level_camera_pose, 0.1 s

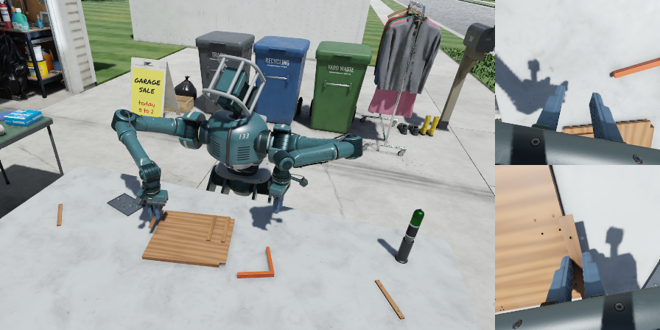R -340 870 1038, -1 100 0, -99 -1 10, 14. L 152 779 1006, 0 100 0, -44 0 -90, 34. Base. Camera 930, 2 51 86, 100 -4 0
R415717509499600500401499510014 L538695501500600500456500410034 B500500500

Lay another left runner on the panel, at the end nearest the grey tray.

R418721508500600500401500510000
